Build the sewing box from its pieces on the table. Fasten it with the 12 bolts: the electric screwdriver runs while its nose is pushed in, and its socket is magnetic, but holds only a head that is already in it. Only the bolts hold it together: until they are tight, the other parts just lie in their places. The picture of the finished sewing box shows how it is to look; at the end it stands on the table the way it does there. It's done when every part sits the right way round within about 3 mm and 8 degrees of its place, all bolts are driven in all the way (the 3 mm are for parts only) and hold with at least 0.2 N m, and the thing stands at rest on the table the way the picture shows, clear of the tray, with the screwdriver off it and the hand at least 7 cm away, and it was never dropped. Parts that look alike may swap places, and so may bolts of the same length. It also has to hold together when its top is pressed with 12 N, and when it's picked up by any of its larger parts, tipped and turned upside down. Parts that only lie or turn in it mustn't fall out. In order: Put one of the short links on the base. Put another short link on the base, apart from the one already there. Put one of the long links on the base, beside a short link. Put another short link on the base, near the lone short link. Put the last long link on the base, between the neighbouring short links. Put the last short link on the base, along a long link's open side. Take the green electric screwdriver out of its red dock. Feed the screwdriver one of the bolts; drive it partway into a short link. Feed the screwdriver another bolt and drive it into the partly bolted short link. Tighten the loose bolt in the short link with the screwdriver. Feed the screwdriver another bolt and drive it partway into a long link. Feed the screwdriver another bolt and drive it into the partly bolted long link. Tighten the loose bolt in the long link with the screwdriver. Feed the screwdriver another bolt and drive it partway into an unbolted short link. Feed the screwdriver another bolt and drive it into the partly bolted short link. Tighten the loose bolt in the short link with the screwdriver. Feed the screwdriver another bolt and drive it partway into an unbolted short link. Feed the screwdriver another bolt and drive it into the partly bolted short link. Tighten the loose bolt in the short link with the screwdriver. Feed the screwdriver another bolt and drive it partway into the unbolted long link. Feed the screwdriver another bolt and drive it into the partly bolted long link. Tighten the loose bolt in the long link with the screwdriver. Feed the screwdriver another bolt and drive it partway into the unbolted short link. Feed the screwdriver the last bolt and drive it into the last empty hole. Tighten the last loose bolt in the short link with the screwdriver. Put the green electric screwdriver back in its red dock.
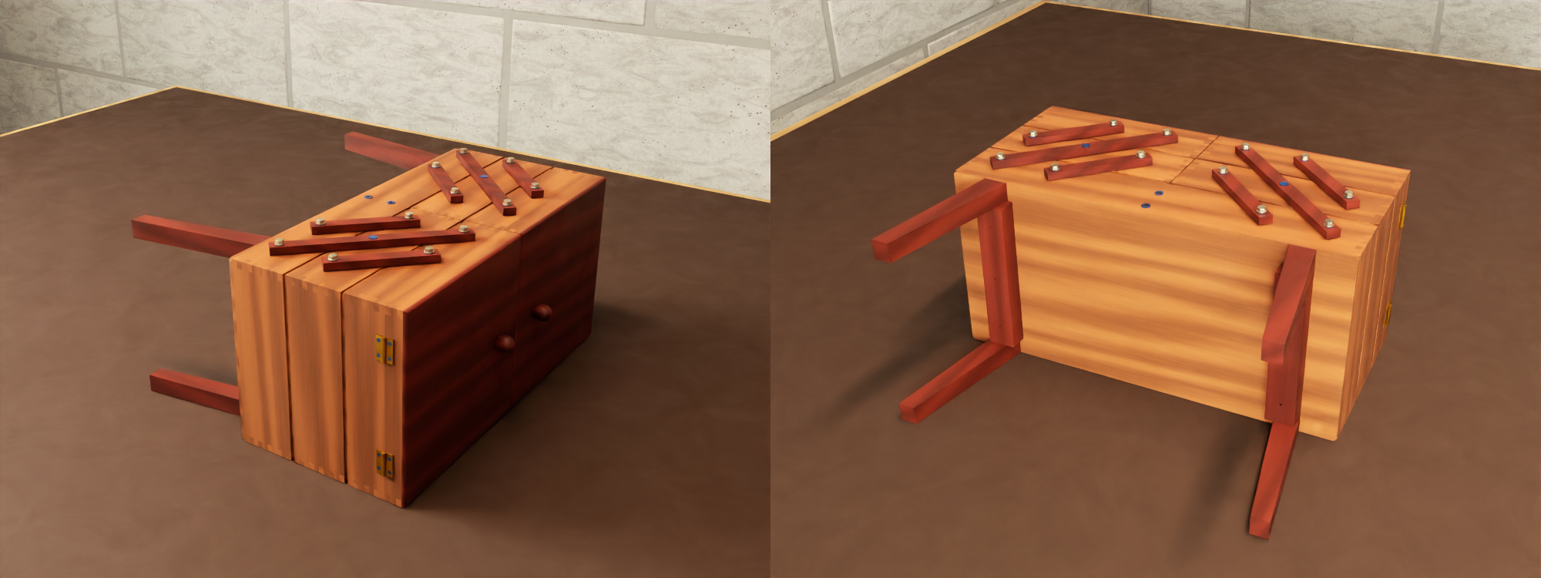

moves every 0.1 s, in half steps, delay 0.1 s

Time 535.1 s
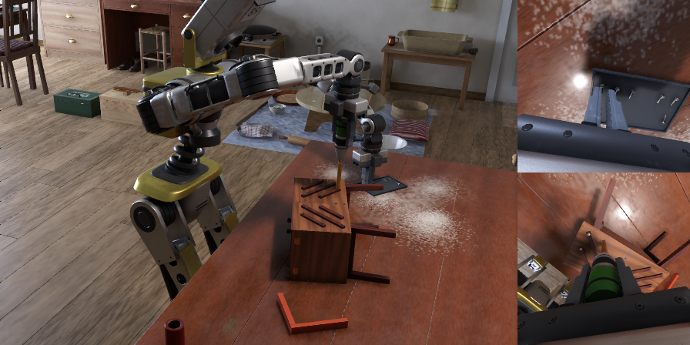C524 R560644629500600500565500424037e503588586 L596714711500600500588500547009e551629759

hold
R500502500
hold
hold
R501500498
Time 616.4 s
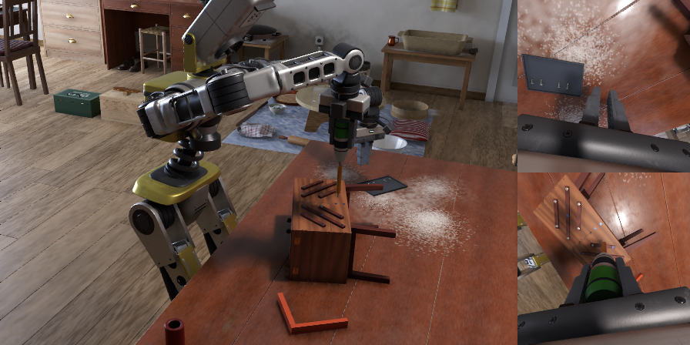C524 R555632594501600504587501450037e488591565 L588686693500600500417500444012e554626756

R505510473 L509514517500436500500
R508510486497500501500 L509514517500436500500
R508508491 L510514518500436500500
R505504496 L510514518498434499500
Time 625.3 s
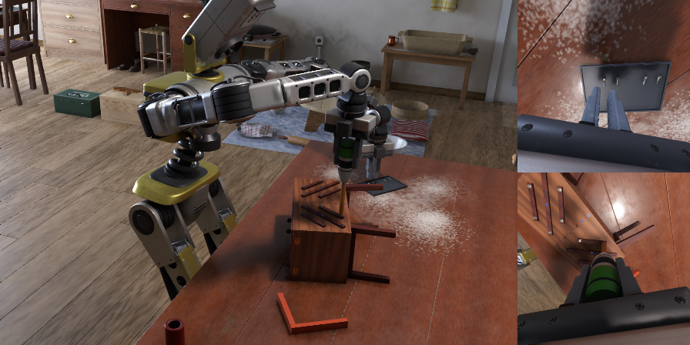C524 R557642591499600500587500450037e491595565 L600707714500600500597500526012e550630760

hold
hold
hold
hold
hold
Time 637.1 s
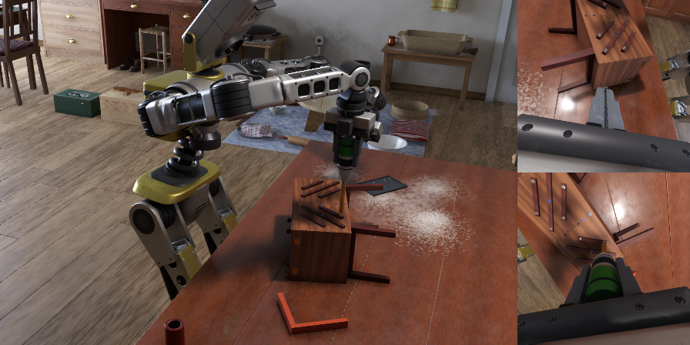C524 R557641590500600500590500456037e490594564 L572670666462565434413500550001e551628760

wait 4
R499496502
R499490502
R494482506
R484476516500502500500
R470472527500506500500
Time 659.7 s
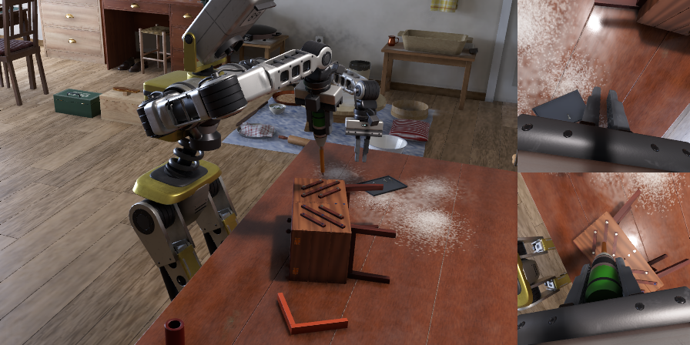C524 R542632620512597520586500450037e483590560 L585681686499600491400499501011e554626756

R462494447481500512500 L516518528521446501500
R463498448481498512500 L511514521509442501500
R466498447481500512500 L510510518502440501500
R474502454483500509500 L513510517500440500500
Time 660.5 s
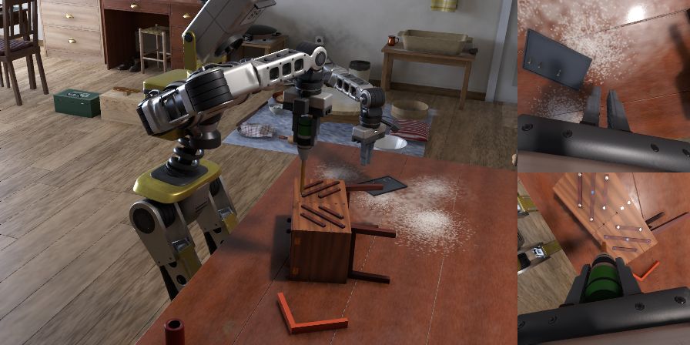C524 R534634602500600500587500450037e478587557 L590687695499600500437500423011e553626757

R505504496 L513514517500438500500
R504500498 L513512517500438500500
L513514517500438500500
L512512519500438500500
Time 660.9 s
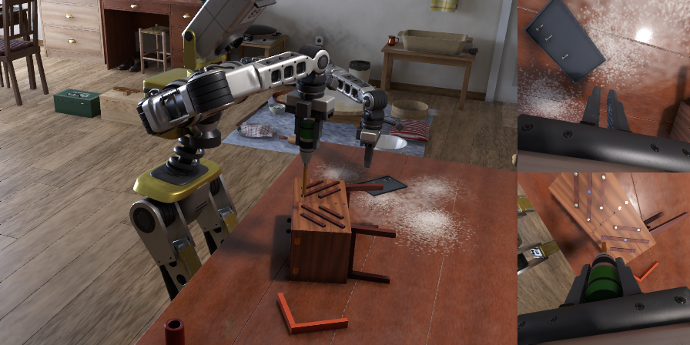C524 R534635602500600500586500450037e478588557 L593690699499600500478500402011e552627758

L512512519500438500500
L511514516501438498500
L511514516501438498500
L511514516500438500500
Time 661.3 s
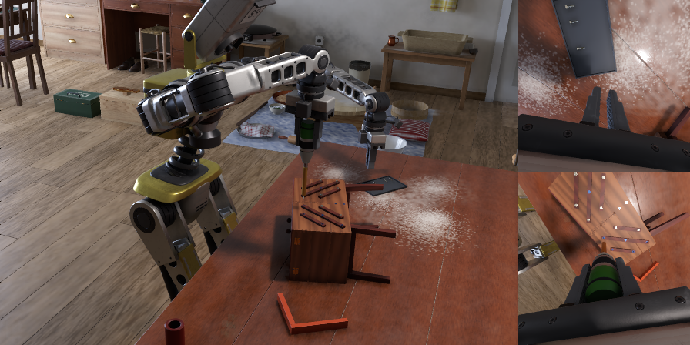C524 R534635602500600500586500450037e478588557 L596693703500600500524500403011e552627759

L513512517498436499500
L512512519498438499500
L511512521500438500500
L512512519500436500500
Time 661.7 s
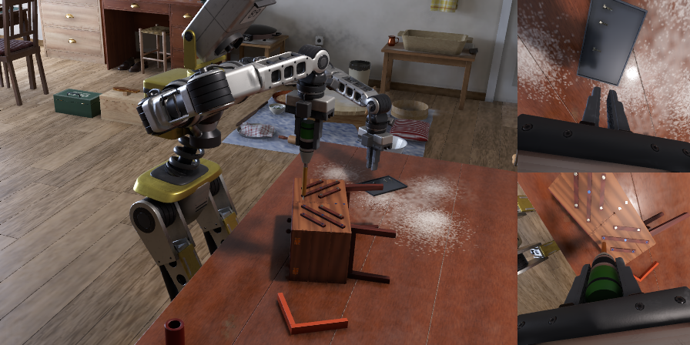C524 R534635602500600500587500450037e478588557 L598696707500600500566500425011e551628760

L513512517500436500500
L513512517500438500500
L514512515500440500500
L514512515500440500500e503496499
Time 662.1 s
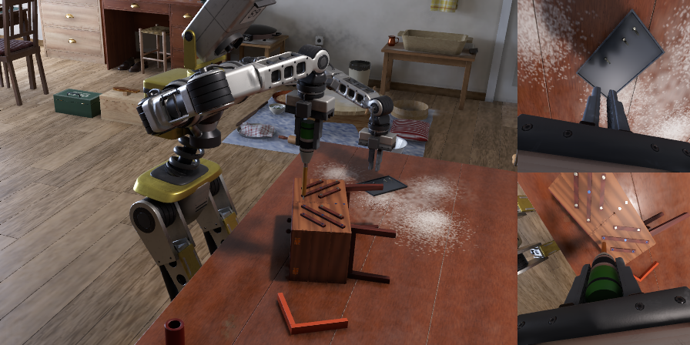C524 R534635602500600500587500450037e478588557 L601699711500600500593500463011e550629760

L514514515500438500500
L515512518500436500500
R499496502 L513514517500438500500
L512516514500444500500
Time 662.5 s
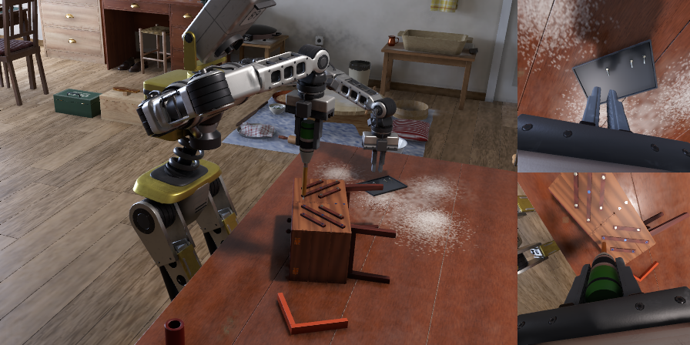C524 R534635602500600500586500450037e478589557 L604702714500600500600500508011e551629760

L512516512500452500500
L507518509500468500500
L501520505500484500500
L499516502
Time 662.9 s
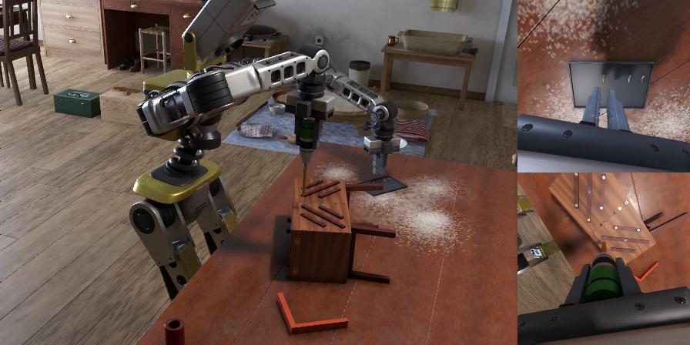C524 R534635602500600500586500450037e478589557 L606706716500600500594500533011e551630759

L499510502
hold
hold
hold
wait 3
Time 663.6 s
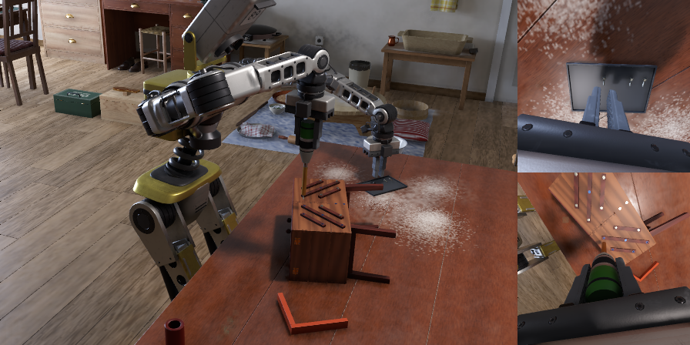C524 R534635602500600500586500450037e478589557 L606707716500600500594500533011e551630759

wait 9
R502504501
R504510505
R505516508
R505518508
R504514505
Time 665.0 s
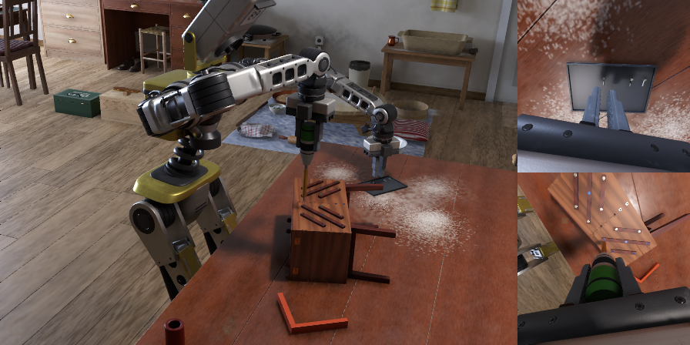C524 R535638603500600500587500450037e480590557 L606707716500600500594500533011e551630759

R503508502
hold
R501500498
R498500499
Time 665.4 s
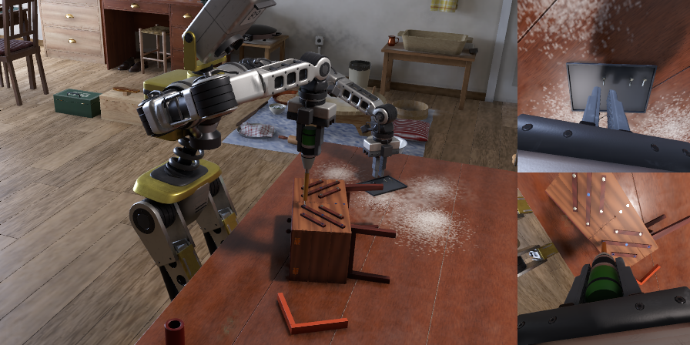C524 R536640603500600500587500450037e480591557 L606707716500600500594500533011e551630759

R498502499
hold
R500502500
R500502500
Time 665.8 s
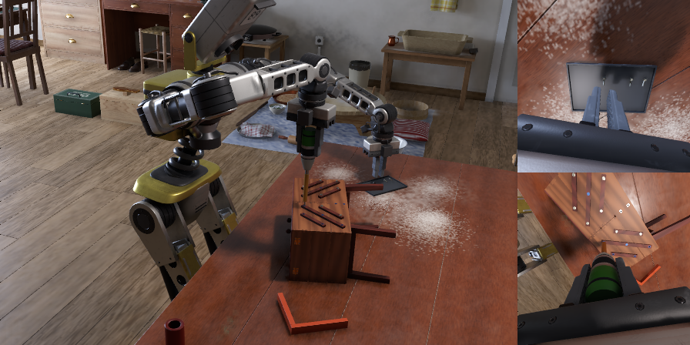C524 R535641603500600500587500450037e480591557 L606707716500600500594500533011e551630759

R502502501
hold
hold
hold
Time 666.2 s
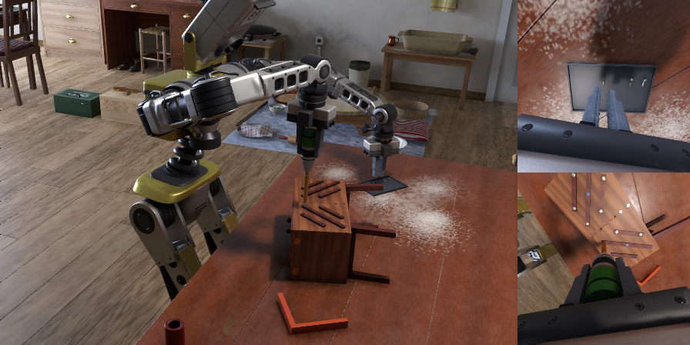C524 R536641603500600500587500450037e480591557 L606707716500600500594500533011e551630759

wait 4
R497500501
hold
hold
R500500500
R499502502
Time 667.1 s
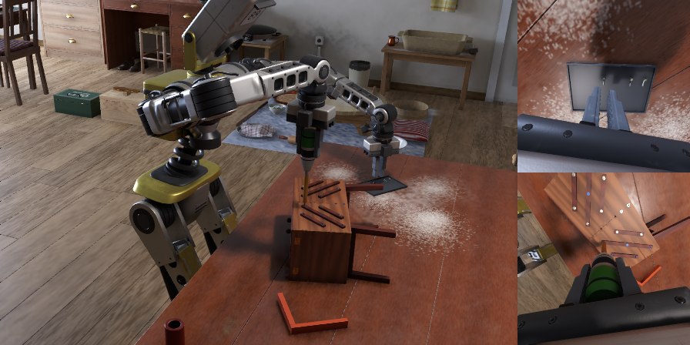C524 R535642603500600500586500450037e480591557 L606707716500600500594500533011e551630759

hold
R497500501
R497500501
hold
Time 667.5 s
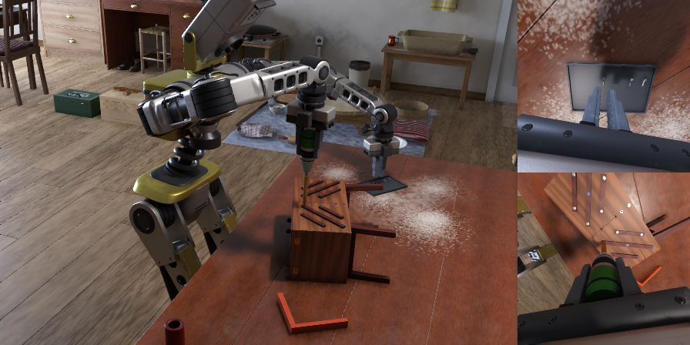C524 R535642604500600500586500450037e480592557 L606707716500600500594500533011e551630759

R500500500
hold
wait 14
R500500500 L500504500500498500500
R498504499 L500510500500494500500
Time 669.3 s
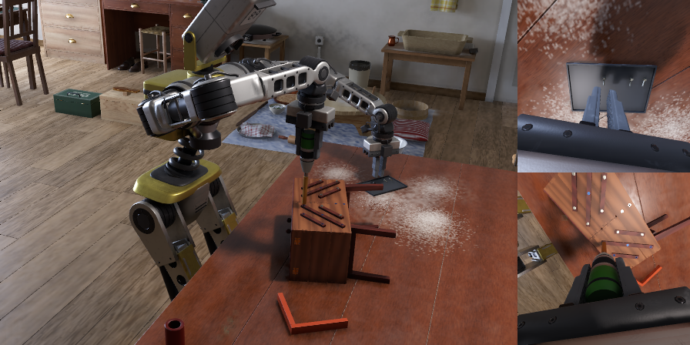C524 R535642604500600500587500450037e480592557 L606707716500600500594500533011e551630759

R498508499 L499518502500492500500
R501512498 L497526501500488500500
R501512498 L497530501500488500500
L498526499500492500500
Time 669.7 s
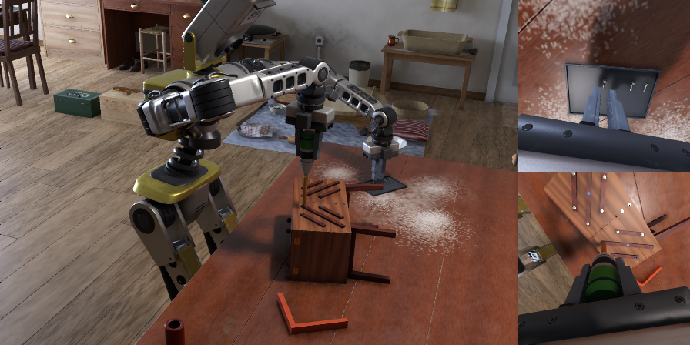C524 R535643603500600500587500450037e480592557 L605711716500600500592500540011e552632758

L500518500500496500500
L500510500
L500506500
hold
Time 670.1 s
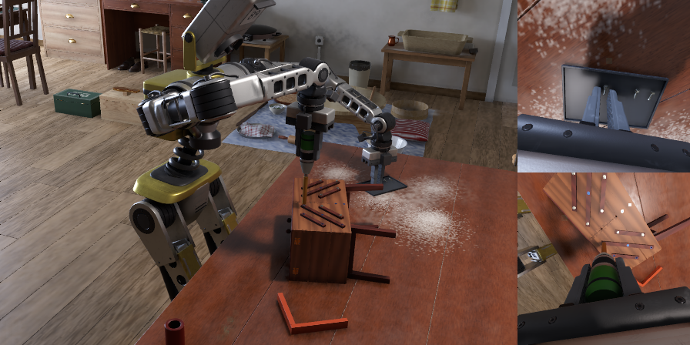C524 R535643603500600500587500450037e480592557 L605715717500600500590500543011e552633757

hold
L500500500500500500488
hold
hold
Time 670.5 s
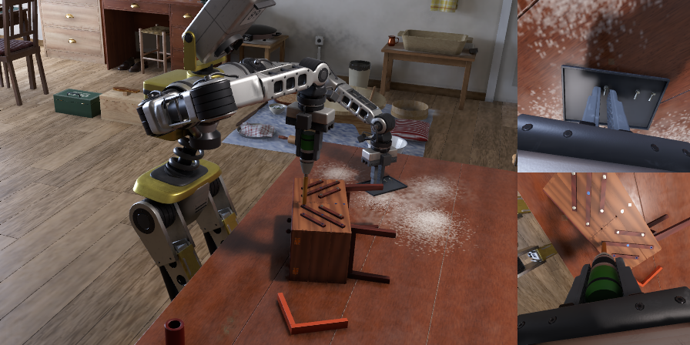C524 R535643603500600500587500450037e480592557 L605715717500600500590500543002e552633757

hold
hold
hold
hold
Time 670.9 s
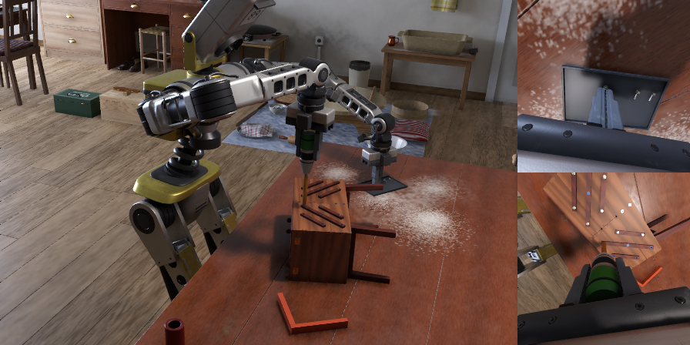C524 R535643603500600500587500450037e480592557 L605715717500600500590500543001e552633757

hold
hold
hold
hold
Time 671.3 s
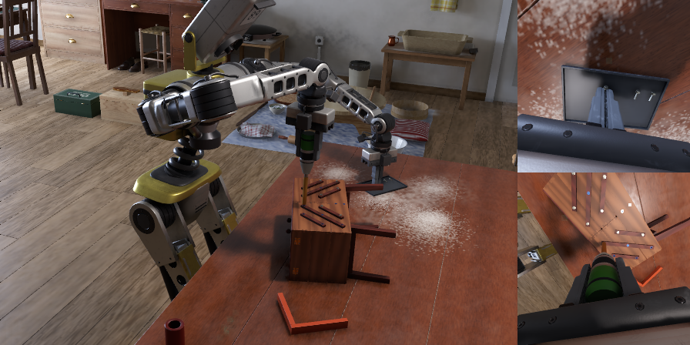C524 R535643603500600500587500450037e480592557 L605715717500600500590500543001e552633757

hold
hold
R500504500
R500502500
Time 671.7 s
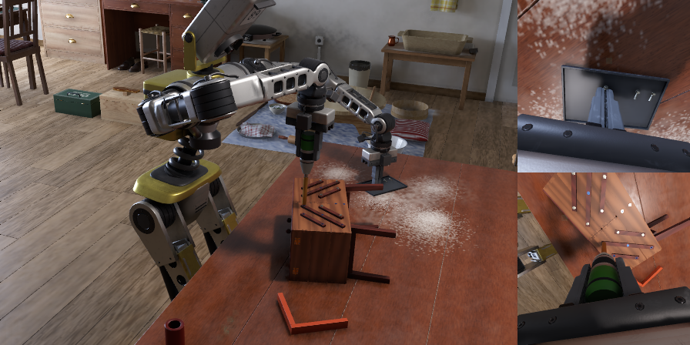C524 R535643603500600500587500450037e480592557 L605715717500600500590500543001e552633757

R500500500
R500500500
hold
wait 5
R501500498
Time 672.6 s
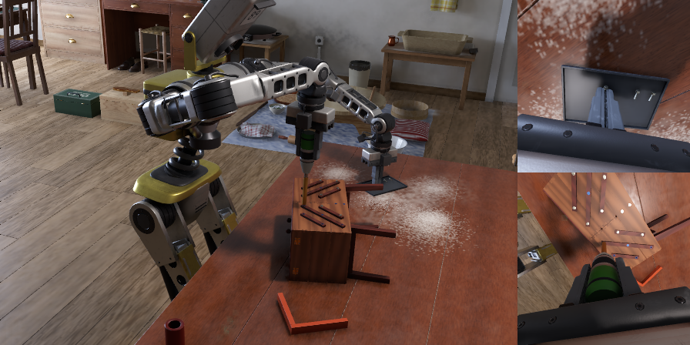C524 R535643603500600500587500450037e480592557 L605715717500600500590500543001e552633757

hold
hold
R500500500
R500500500498498499500
R500500500498490499500e498496503
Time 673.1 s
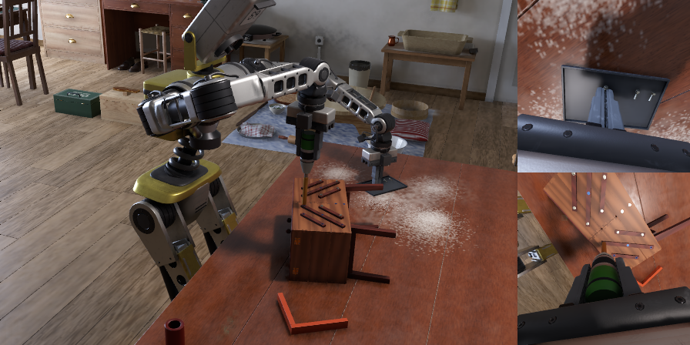C524 R535643603500600500587501450037e480592557 L605715717500600500590500543001e552633757

R500498500500488500500 Le502496501
R500488500
R500482500500498500500 L501500498
hold
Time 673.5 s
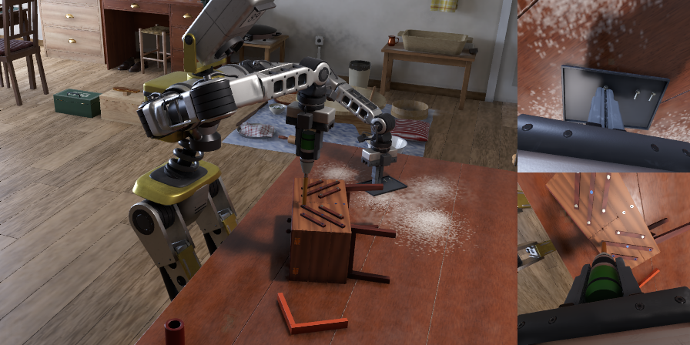C524 R535642603499600500589501455037e480592557 L605715716500600500590500543001e552632757

hold
hold
hold
R499498502
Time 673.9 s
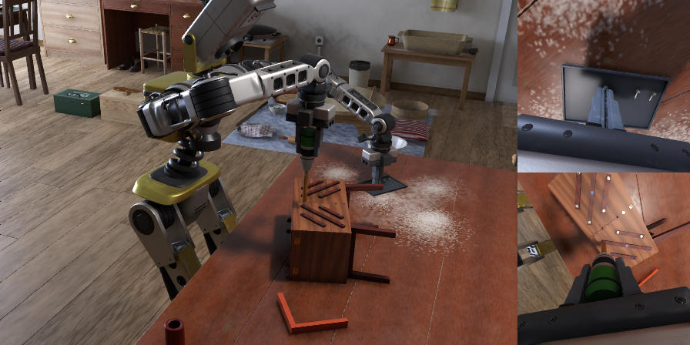C524 R535641603500600500589501455037e480591557 L605715716500600500590500543001e553632757

hold
hold
hold
hold
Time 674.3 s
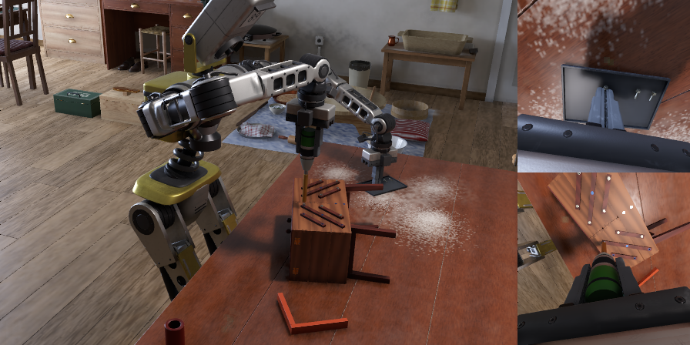C524 R535641604500600500589501455037e480591557 L605715716500600500590500543001e553632757

hold
hold
hold
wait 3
R500490500 L499492502
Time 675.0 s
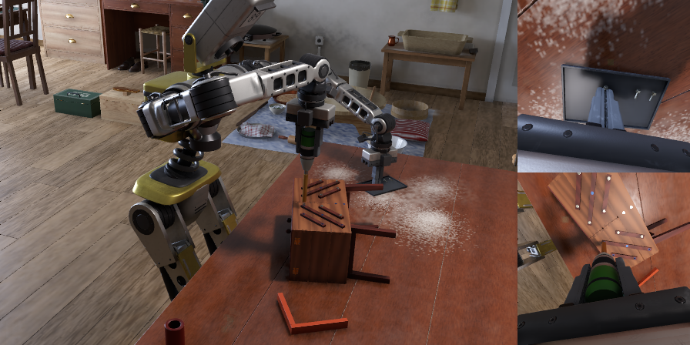C524 R535641604500600500589501455037e480591557 L605715716500600500590500543001e553632757

R501482503 L497484501
R508476514505500496500 L495472497501508498500
R517474526511500493500 L492466493500518500500
R528476540517502491500 L489468487500536500500
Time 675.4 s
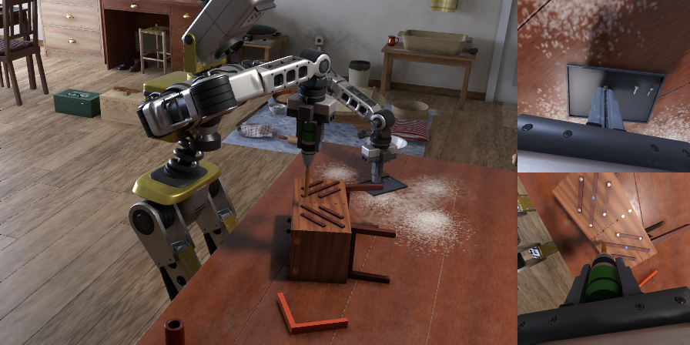C524 R537637606502600504589500455037e480590558 L604710716500600500593500537001e551631759

R537482552521502489500e519498511 L484472484500552500500
R540488559522502487500 L482476483500560500500
R536492556522504487500 L483478481500562500500
R534494555523504488500 L485478482500562500500
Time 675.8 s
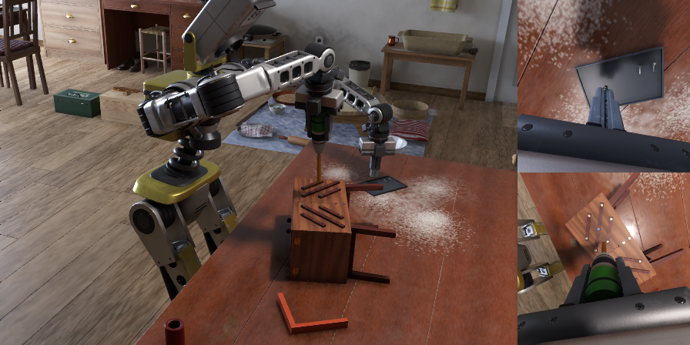C524 R545634618510598519588500453037e485591561 L601704712500600500600500495001e551629760

R536494554524502487500 L484478484500562500500
R535494558523502486500 L484480484499562502500
R537496559522502487500 L484480484500562500500
R539498560522502487500 L483480485500564500500
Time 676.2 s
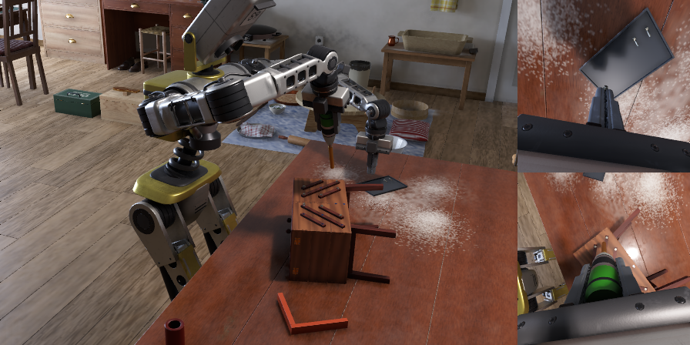C524 R552633631520591535588500452037e489595563 L597700708500600499587500451001e550628761

R537500559523502488500 L481480484502564501500
R533502557521502489500e518514513 L481480484502564501500
R529504550518502490500 L483480485500564500500
R517510538511502493500 L486480489500564500500
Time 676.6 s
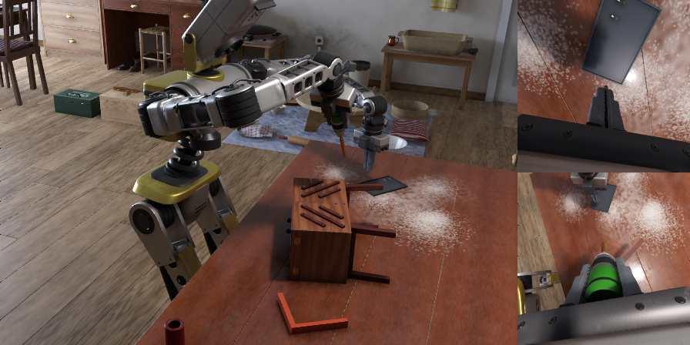C524 R560634643527583548587500451037e494599566 L593695705500600500554500416001e550627761

R510514522507502497500 L487480487500562500500
R504512512 L488480486500562500500
R503506507 L485480486500564500500
R499502502 L487480487500564500500
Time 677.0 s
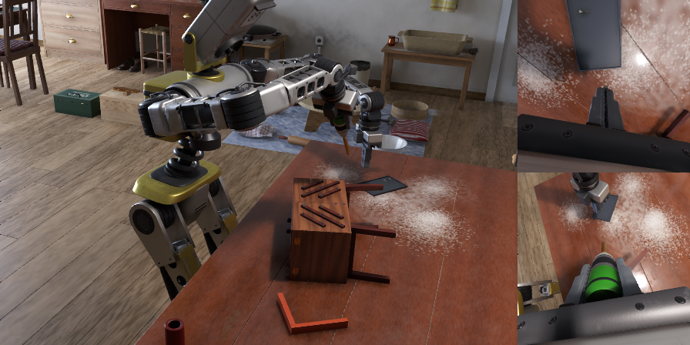C524 R561637647529582550587500450037e496600567 L591691702500600500510500401001e550627761

R498500499 L488482488500564500500
L489482487499562502500e505490496
L489480487500562500500
L489478487500562500500
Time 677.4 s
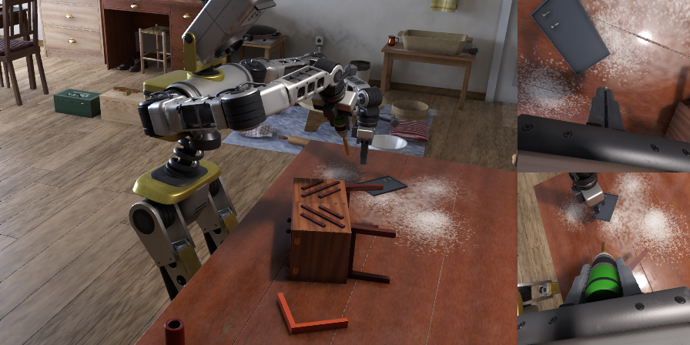C524 R561637646529582550587500450037e496600567 L588687699500600500464500407001e550625761

L491480488500564500500
L492480486500564500500
R500498500 L492480486502564501500
L494478487500562500500
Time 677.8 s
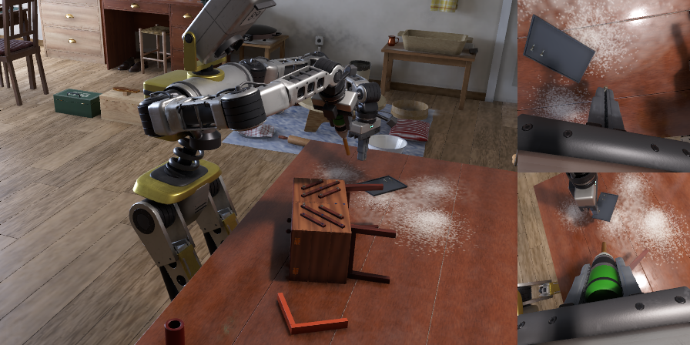C524 R561637646529582550587500450037e496600567 L586682697500600500425500434001e551625759

L497480486500562500500
L498480485500562500500
L496480484500562500500
L493480480494560499500
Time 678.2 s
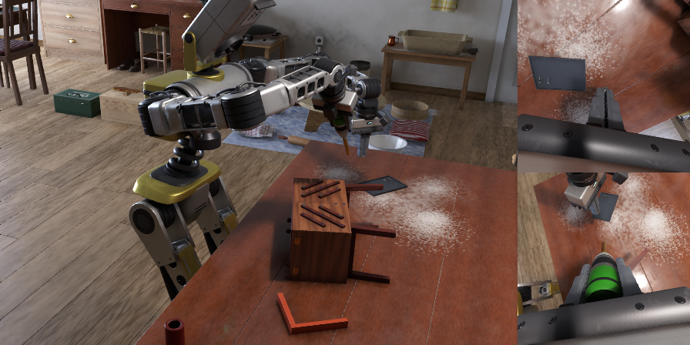C524 R561637646529582550587500450037e496600567 L586678693500600500403500475001e553625758

L492482474486556501500
L487486467471548501500
L481488458459540503500
L475488455452534506500
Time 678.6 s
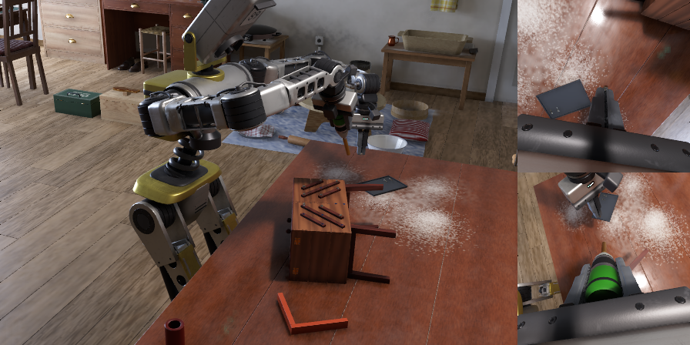C524 R561637646529582550587500450037e496600567 L583675686496598481401499512001e551624760

L475486452448532509500
L474488450447532515500
L473488451448532518500
L475488452452530518500
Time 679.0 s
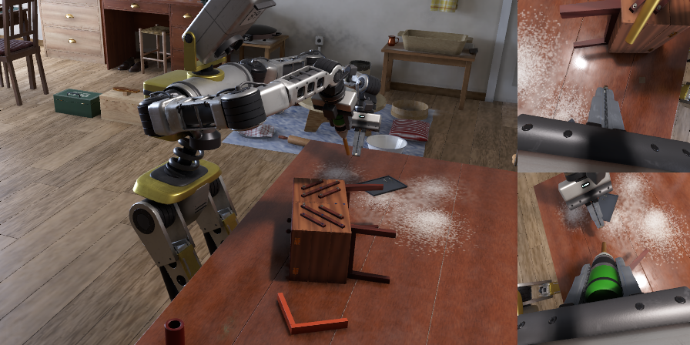C524 R561637646529582550587500450037e496600567 L577672676479583448407498535001e548625763

L477488453458526517500
L480492460471520513500e516508484
L483496469483512509500
L489496479
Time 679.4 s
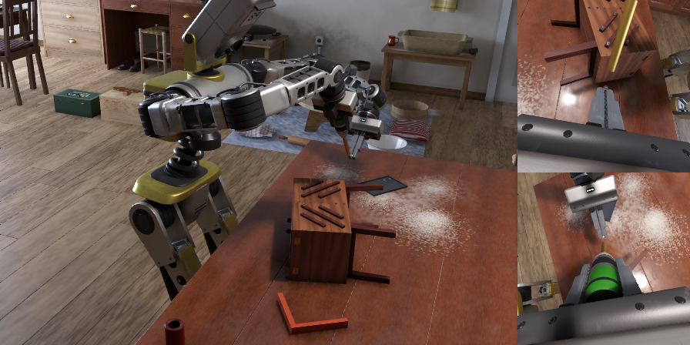C524 R561637646529582550587501450037e496601567 L573670667463566435413500549001e551627760

R500496500501500498500 L493500489
L496500495500500500500
hold
hold
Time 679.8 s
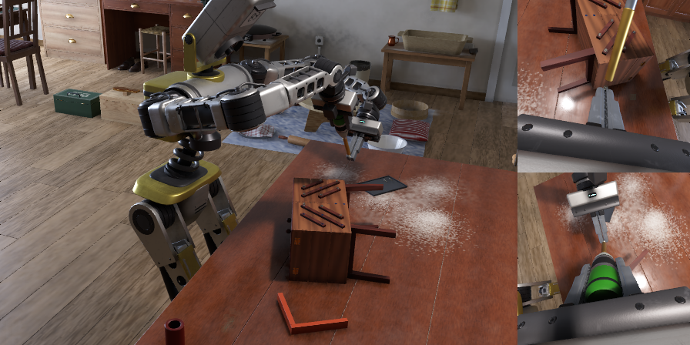C524 R561637646529581551587500450037e495601567 L572670665462566435413500549001e551628760

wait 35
R500500500
R501502503
R503506507
R503508507
R503508507
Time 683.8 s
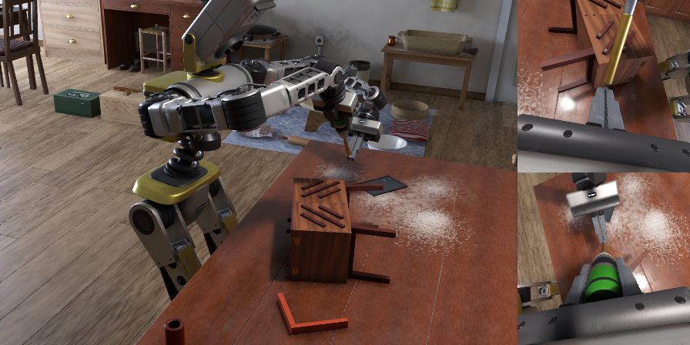C524 R562638647529581551587500450037e496601568 L572670665462566435413500549001e551628760

R503508507
R503510507
R505512508
R505514508
